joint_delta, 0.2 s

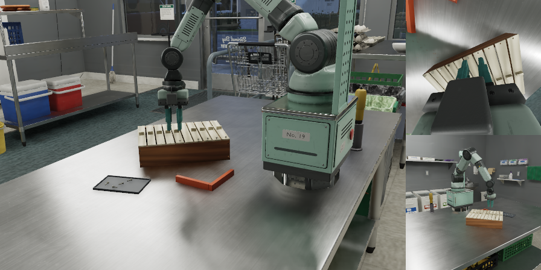R joints 9 46 29 112 -27 30 -82, 422 99 131, -6 11 -99, 89 46 0, 24. Camera -332 1118 513, 51 -80 -31, -85 -53 -3

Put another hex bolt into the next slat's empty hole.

R434487455473555497645500
